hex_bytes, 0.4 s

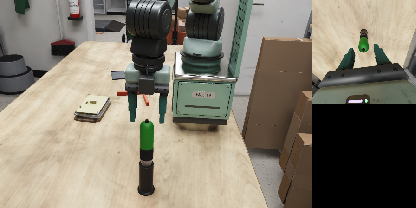R -12 322 538, 0 100 0, 100 0 -7, 58. Camera 563, 1 47 88, 100 -3 0

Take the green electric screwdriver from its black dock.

7E97F9A2E7EF80180174B
